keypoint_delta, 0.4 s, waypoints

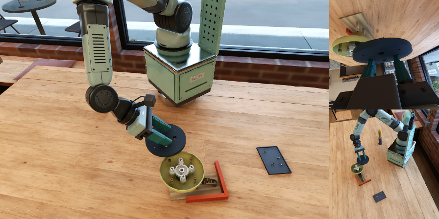R -15 494 431, 72 70 2, -2 0 100, 44. Camera 667, -3 67 74, 100 4 0

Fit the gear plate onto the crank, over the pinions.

R517513467502500519497500499
